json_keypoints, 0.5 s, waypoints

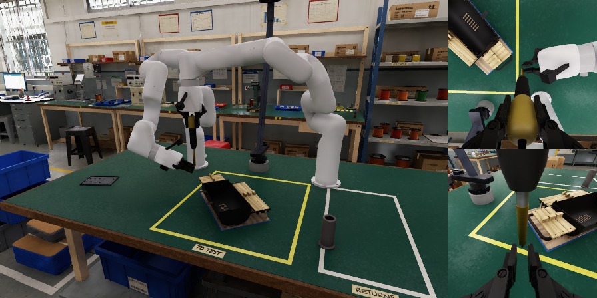R 288 -244 85, -29 86 -42, 95 32 0, 17. L 279 -219 291, 0 0 -100, 2 -100 0, 35. Camera 1280 342 530, -88 -37 -30, -38 92 -2
{"right": {"points": [322.0, -347.4, 136.1, 270.1, -250.2, 85.2, 305.0, -238.5, 85.2]}, "left": {"points": [279.3, -219.8, 410.7, 279.7, -246.6, 290.6, 278.3, -191.9, 290.8]}}

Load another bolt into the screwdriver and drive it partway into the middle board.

{"right": {"points": [325.3, -357.2, 137.6, 275.7, -259.1, 86.8, 306.0, -249.0, 86.8]}, "left": {"points": [280.3, -216.5, 421.2, 280.3, -226.3, 301.2, 279.6, -206.3, 301.2]}}
